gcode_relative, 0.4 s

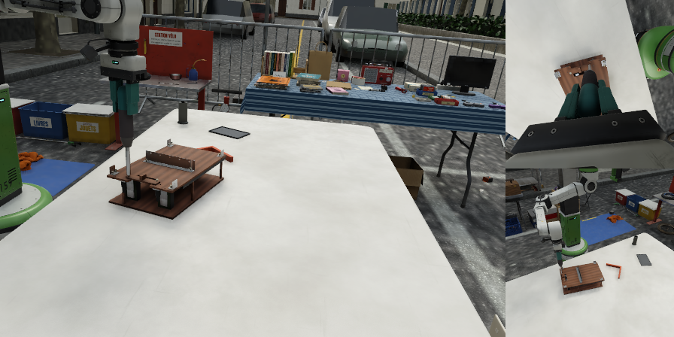R 645 -402 1021, 0 0 -100, -95 31 0, 32. Base. Camera 1051 -1332 1266, -9 93 -36, 99 13 7

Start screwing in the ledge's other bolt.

G91 G1 X-0.1 Y0.9 Z5.0 A0.0 B0.0 C0.0 S0.0
